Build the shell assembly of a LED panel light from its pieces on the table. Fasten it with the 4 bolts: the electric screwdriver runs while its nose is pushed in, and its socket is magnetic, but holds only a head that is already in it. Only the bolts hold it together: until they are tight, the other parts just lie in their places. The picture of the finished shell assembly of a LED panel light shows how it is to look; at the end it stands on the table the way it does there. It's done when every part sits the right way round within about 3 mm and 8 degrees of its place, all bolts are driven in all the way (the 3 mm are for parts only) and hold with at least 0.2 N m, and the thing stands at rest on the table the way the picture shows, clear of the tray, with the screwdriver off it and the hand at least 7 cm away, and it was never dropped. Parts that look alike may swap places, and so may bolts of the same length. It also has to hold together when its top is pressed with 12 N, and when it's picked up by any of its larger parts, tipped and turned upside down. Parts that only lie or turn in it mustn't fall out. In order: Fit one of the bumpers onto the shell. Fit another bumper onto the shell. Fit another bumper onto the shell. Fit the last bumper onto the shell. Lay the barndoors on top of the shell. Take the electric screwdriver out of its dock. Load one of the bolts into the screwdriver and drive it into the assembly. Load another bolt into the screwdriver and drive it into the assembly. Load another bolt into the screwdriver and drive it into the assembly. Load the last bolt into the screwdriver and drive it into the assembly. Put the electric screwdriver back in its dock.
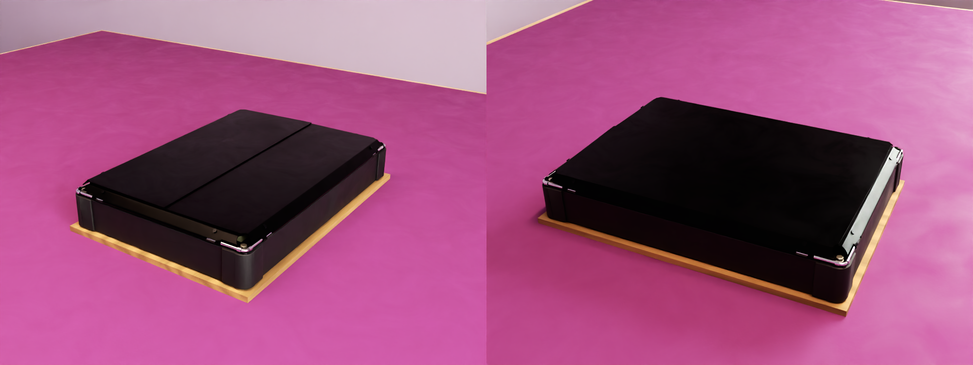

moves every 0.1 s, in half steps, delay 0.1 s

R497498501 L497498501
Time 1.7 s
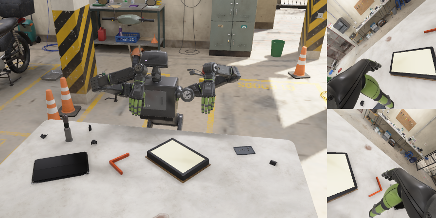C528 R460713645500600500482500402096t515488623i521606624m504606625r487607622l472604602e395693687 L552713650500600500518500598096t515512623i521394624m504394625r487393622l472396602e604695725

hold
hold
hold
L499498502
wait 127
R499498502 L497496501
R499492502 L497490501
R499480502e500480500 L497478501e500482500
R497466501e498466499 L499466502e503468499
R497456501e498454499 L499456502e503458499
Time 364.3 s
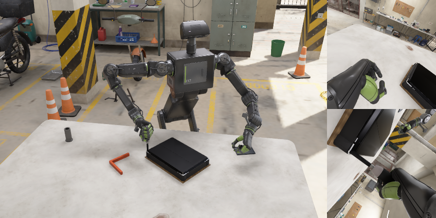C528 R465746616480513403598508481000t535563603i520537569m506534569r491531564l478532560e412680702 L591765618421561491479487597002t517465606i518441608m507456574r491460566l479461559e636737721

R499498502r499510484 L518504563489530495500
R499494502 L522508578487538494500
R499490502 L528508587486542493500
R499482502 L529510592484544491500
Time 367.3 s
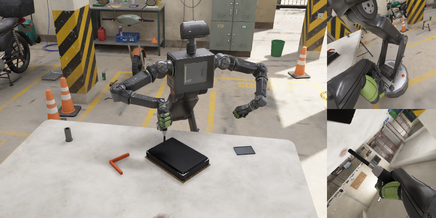C528 R484714598441497419581501441000t535563603i520537569m505534569r491531564l478532560e425704682 L626779735497595530599508486002t517465606i518441608m507456574r491460566l479461559e665710780

B505506482
B508510469
B511512459
Rm500512490 B514515450
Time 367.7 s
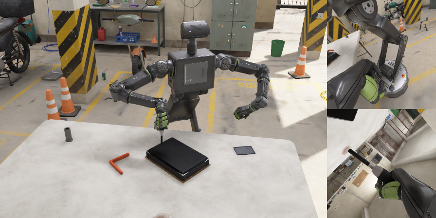C528 R479714600437498422578500437000t535563603i520537569m505534569r491531564l478532560e424704687 L627779729499595530598508481002t517465606i518441608m507456574r491460566l479461559e669710773

B517518441
B518520433
B520521428
B522522424
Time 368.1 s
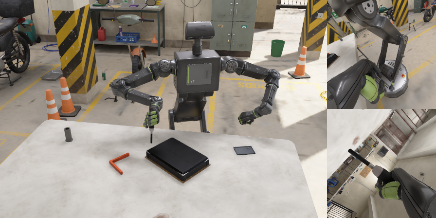C528 R463714608425497434566501425000t535563603i520537569m505534569r491531564l478532560e423704702 L631779710504595530593508464002t517465606i518441608m507456574r491460566l479461559e679710746

B522523421
B522523420
Rm500512491 B522522422
B521521426
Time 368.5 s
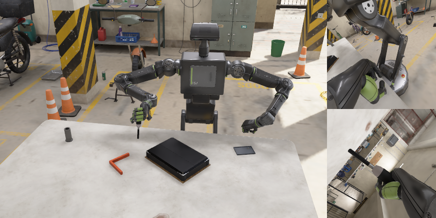C528 R443714622411497454546501411000t535563603i520537569m505534569r491531564l478532560e427704724 L630779683511595529582508444002t517465606i518441608m507456574r491460566l479461559e685710706

R497498501501502498500 B520520430
B518519436
Rl501509493 B515517444
B513514453
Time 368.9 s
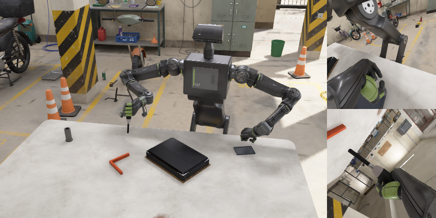C528 R428714639403498474526501403000t535563603i520537569m506535569r491531564l478532560e434704742 L624779658516595526568508428002t517465606i518441608m507456574r491460566l479461559e683710670

Rr499511486 B510511463
B507508475
Ri501508489l501509492 B504504486
hold
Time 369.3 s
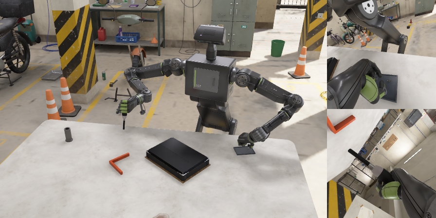C528 R422714650401498486514501401000t535563603i520537569m506535569r491531564l478532560e439704751 L619780646519595524560508420002t517465606i518441608m507456574r491460566l479461559e679710651

hold
Ri500508489
hold
hold
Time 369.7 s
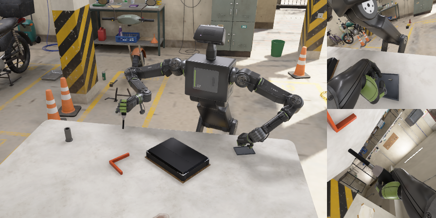C528 R421714651401498486514501401000t535563603i520537569m506535569r491531564l478532560e440704752 L618779646520595524559508420002t517465606i518441608m507456574r491460566l479461559e678710649

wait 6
Rm499512490
hold
L502500504500504500500
Rm500512490 L503504507500512500500
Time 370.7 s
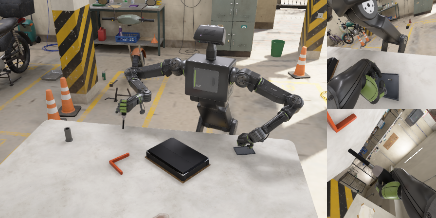C528 R421714651401498486514501401000t535563603i520537569m505535569r491531564l478532560e440704752 L618779645519595524559508420002t517465606i518441608m507456574r491460566l479461559e678710649

Ri499508489 L505512511500522500500
L509518516500536500500
L511522520500542500500
L512524518499538502500
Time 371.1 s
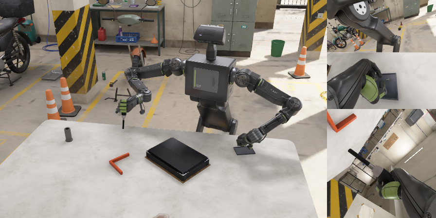C528 R421714651401498486514501401000t535563603i520537569m505535569r491531564l478532560e440704752 L619782647523595520545508411002t517465606i518441608m507456574r491460566l479461559e676715649

L509524516499528502500
Ri500508489 L505520511498516499500
L502514504498508499500
L502508501500502500500
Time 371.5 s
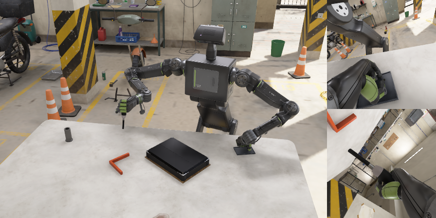C528 R421714651401498486514501401000t535563603i520537569m505535569r491531564l478532560e440704752 L621787650526595514525508403002t517465606i518441608m507456574r491460566l479461559e673720649

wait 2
Rr498510485
hold
Lt500501501
Lt500498501i500504500
Lt500496501i501505500
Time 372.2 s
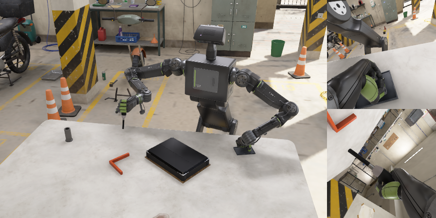C528 R421714651401498486514501401000t535563603i520537569m505534569r490531564l478532560e440704752 L621788650527595514524508403002t518465606i518441608m507456574r491460566l479461559e673721649

Li501505500
Rr499511485 Li501505499
hold
L502498501t500497500
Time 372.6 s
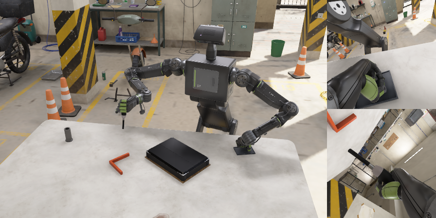C528 R421714651401498486514501401000t535563603i520537569m505534569r491531564l478532560e440704752 L621788650527595514524508403000t518461606i519447608m507456574r491460566l479461559e673721649

Rl501508491 L502494501t500501500i500501500
L502488501t500498498i500503498m500500499r499500498l500500499
L502482501t500497497i500505497m500500497r500500497l501500497
Rr499511486l501509492 L500476500t500495497i501505497r500500497
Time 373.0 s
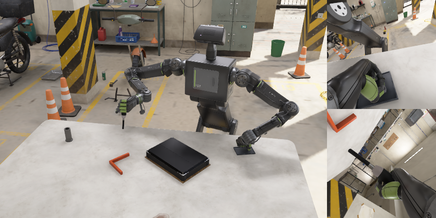C528 R421714651401498486514501401000t535563603i520537569m505534569r491531564l478532559e440704752 L621787650527595514524508403000t518461606i519448608m507456573r490460565l479461559e673720649

L502470501m500500497r500500497l501500497
L502478501m500500497r500500497
Rm500512491 L501490503m500500497r500500497l500500498
Lm500500497r500500497l500500498
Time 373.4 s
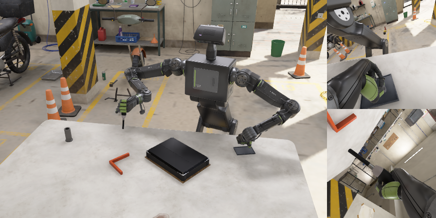C528 R421714651401498486514501401000t535563603i520537569m505534569r491531564l478532559e440704752 L621782650527595514524508403000t518461606i519448608m507456569r490460561l479461555e674717648

Lm500500497r500500497l500500498
Lm500500497r500499497l500499498
Lm500500497l500499498
Lm500500497
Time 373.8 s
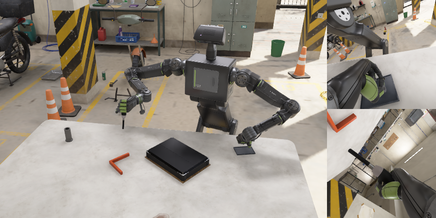C528 R421714651401498486514501401000t535563603i520537569m506535569r491531564l478532559e440704752 L621782650527595514524508403000t518461606i519448608m507456565r491460558l479460552e674717648

Lm500499498r499499499l500499499
hold
Lr499499499l500499499
Lr500498499
hold
Rr500511486
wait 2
Rr499511486 Lt501496498
hold
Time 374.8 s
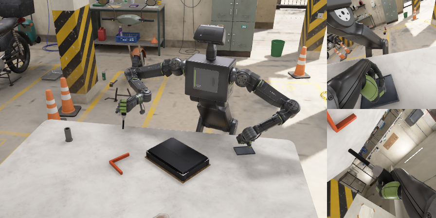C528 R421714651401498486514501401000t535563603i520537569m506535569r491531564l478532559e440704752 L621782650527595514524508403000t518461606i519448608m507455563r490457556l478458551e674717648

hold
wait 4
Rm499512491l502509493
hold
Rr498511486
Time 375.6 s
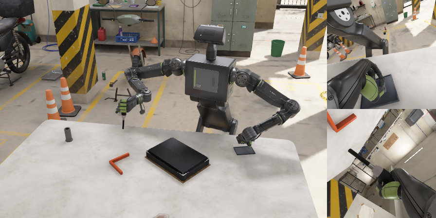C528 R421714651401498486514501401000t535563603i520537569m505535569r491531564l478532560e440704752 L621782650527595514524508403000t518461606i519448608m507455563r490457556l478458551e674717648

Rl501509492
hold
Rm500512490
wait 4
Rr499511486 Li501505497
R509498494499500497500 L495498494503494499500t501490495i502510494m500500501r500500501l500500501
R518500484500498493500 L484494484506486499500t502484490i503515489
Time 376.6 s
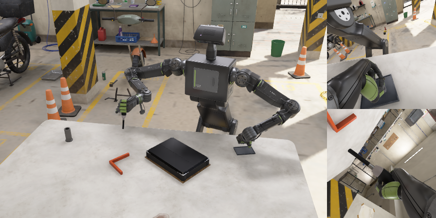C528 R422714651401498487513501401000t535563603i520537569m505535569r491532564l478532560e440704752 L621782650527595515524508403000t518461606i520448608m507455563r490457556l478458551e674717648

R531504468499496487500 L468490469509472497500t503481488i504517487
R546508454497494483500 L455488452512458496500
R557514442496492478500 L445486443516450494500t503482488m500500499r500500499
R562518434495490475500 L440484439519446494500
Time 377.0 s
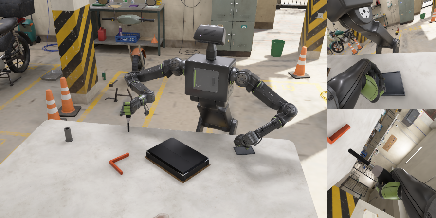C528 R429716642402507483517498401000t535563603i520537569m505535569r491532564l478532560e440709744 L613780643524593528548514413000t518460606i519448608m507455564r490457557l478458551e670722646

R565516433497490476500 L440484439518444495500
R570514434498490474500e519530423 L441484441516444494500l500500499
R571514432496490473500 L440484442516444494500
R566516431495490475500 L440484442518444495500
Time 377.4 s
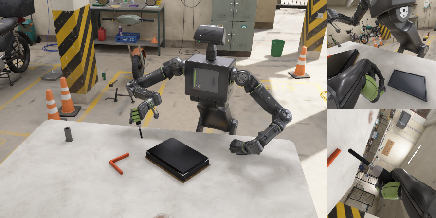C528 R444721627406525476523492403000t535563603i520537569m505535569r491532564l478532560e444717728 L599777630512586549579521442000t518460606i519448608m507455563r490457556l478458551e662728642

R565518430495490475500r500511486 L441484441518442495500
R563516432496490473500 L444484440517442492500i504517486
R564516435496490473500e533514438 L444484440517444492500
R563516436495490475500 L445484443516444494500
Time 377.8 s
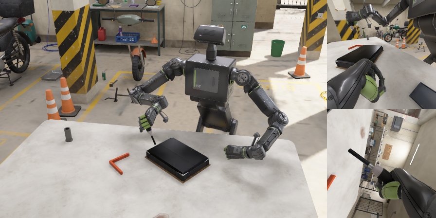C528 R458726611414541469527485405000t535563603i520537569m505535569r491532564l478532560e451724713 L586773617492578562596522484000t518460606i519448608m507455563r490457556l478458551e656731640

R565518437495490475500 L442484446516442494500
R565518437495490475500l500508492 L443486449516442494500
R566516439495490475500r499510486 L443484449518444495500
R566516439496490473500 L443482449518444495500e497502498
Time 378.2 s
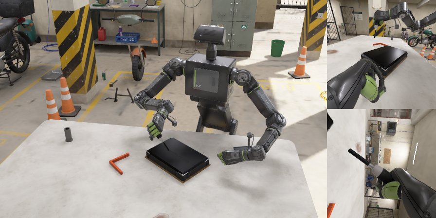C528 R472731596425554462530477407000t535563603i520537569m505535569r491532564l477532560e459727701 L573770605469571563595517528000t518460606i519448608m507455563r490457556l478458551e653733640

R565516437496488473500i501508489e541502451 L443484449516442494500
R564514435495488475500 L442486451516442491500
R562512438497490476500 L440484449517442492500
R556514443496492478500l501509492 L440484449516442494500
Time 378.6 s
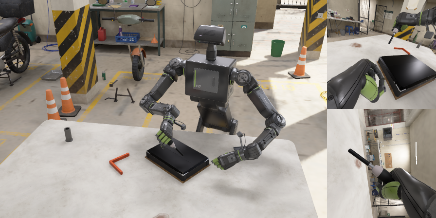C528 R487736582439566456532469410000t535563603i520537569m505535569r491531564l477532559e469728690 L559767593447564555575506566000t518460606i519448608m507455563r490457556l478458551e652734639

R548518458497494483500 L440484449516442494500
R541520475498496489500r498511486 L439482451517444492500
R532520488i500508489l502509492 L442478458515448493500
R527520496499498497500 L446476466511456495500
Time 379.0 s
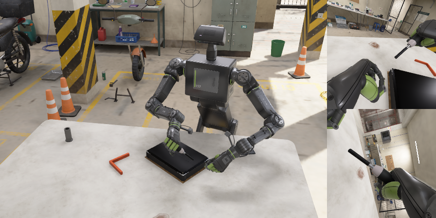C528 R498741573448571453532465412000t535563603i520537569m505535569r491531564l477532559e478729683 L546764580430561538542492591000t518460606i519448608m507455563r490457556l478458551e649732635

R519516501 L459480479507470497500
R513508502 L473484489504482498500
R508502503 L488490497
hold
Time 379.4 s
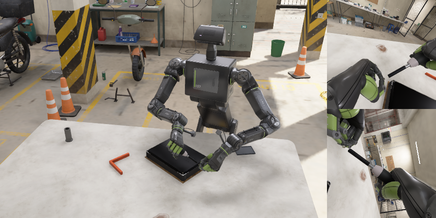C528 R501744572448571452532464412000t535563603i520537569m505535569r491531564l478532559e482731682 L538760575425561526523487596000t518460606i519448608m507455563r490457556l478458551e642733631

L501496503
Ri499508489r499511485
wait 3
L498498503500498500500
R501496503
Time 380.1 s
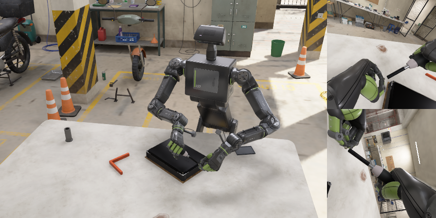C528 R502744572448571452532464412000t535563603i520537569m505535569r491531564l478532559e482731682 L538760575425561526523487596000t518460606i519448608m507455563r490457556l478458551e642733631

R502500501
R504502501l501509493 L501496503
R506504502
R506502502
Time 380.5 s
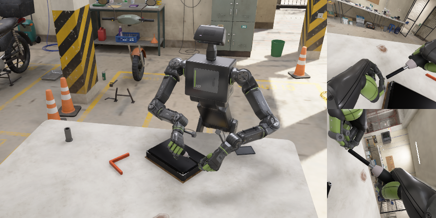C528 R502745572448571452532464412000t535563603i520537569m505535569r491531564l478532559e482731682 L538760575425561526522487597000t518460606i519448608m507455563r490457556l478458551e642733631

R505502503
R503500502
R503502502
R506502502i500508489m500512491r500511485
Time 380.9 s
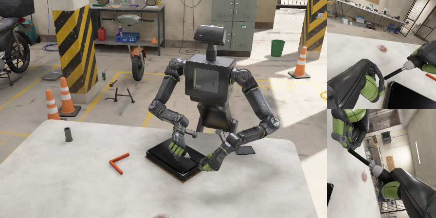C528 R503746571448571452532464412000t535563603i520537569m505535569r491532564l478532559e483732682 L538760575425561526522487597000t518460606i519448608m507455563r490457556l478458551e642733631

R506504502
R506506502
R508506503
R509504501
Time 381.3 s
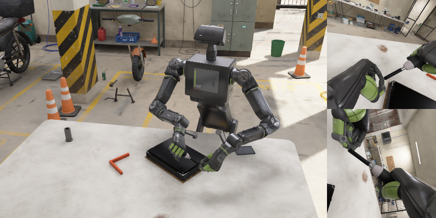C528 R504747571449572452532464412000t535563603i520537569m506535569r491532564l478532559e484732682 L539761575425561526522486597000t518460606i519448608m507455563r490457556l478458551e642733632

R509506501
R509506501r499510485
R508504503
Li504518486
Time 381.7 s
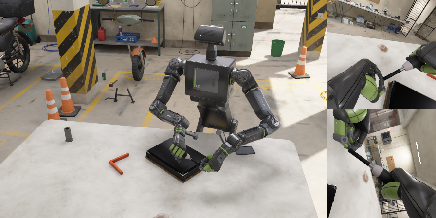C528 R505748571450572452532464412000t535563603i520537569m506535569r491532564l478532559e485733682 L539761575425561526522486597000t517460606i519448608m507455563r490457556l478458551e642733632

R501498506
R498494506
R498490506e495492497
R498490503
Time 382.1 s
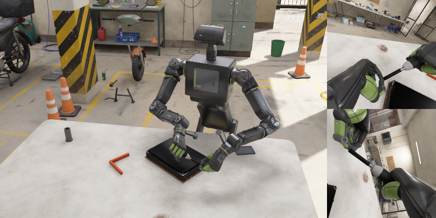C528 R504748571450572452532464412000t535563603i520537569m506535569r491532564l478532559e484733682 L539761575425561526522486597000t518460606i519448608m507455563r490457556l478458551e642733632

hold
R499496504
hold
hold
R501498503r499510485
